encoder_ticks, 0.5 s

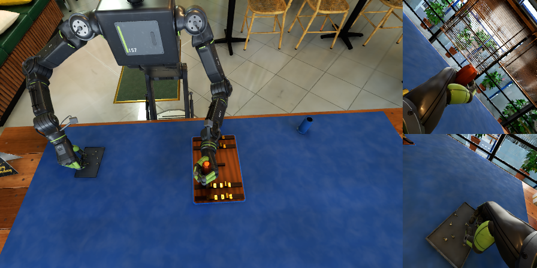R joints 19 61 -34 101 65 -45 17, 467 -296 15, -5 24 -97, 98 21 0, 2, tips 17 35 106, 18 59 108, 7 44 74, -10 41 66, -21 39 59. L joints 18 22 -17 89 -21 -7 132, 642 189 184, 68 -73 4, -73 -68 -12, 0, tips 35 -64 102, 20 -38 68, 5 -36 68, -9 -32 64, -22 -30 62. Torso joints 390. Base. Camera 860 225 824, -53 0 -85, 4 100 -2
2267,2746,1656,3202,2783,1538,2244,2,17,35,106,18,59,108,7,44,74,-10,41,66,-21,39,59,2256,2294,1860,3064,1811,1967,3546,0,35,-64,102,20,-38,68,5,-36,68,-9,-32,64,-22,-30,62,390,0,0,2048

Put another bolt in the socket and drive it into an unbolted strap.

2269,2715,1652,3184,2731,1536,2291,2,17,35,107,18,59,108,6,44,74,-10,41,66,-21,39,59,2257,2299,1855,3067,1813,1961,3547,0,35,-66,102,21,-48,58,5,-46,58,-10,-43,53,-22,-41,47,390,0,0,2048
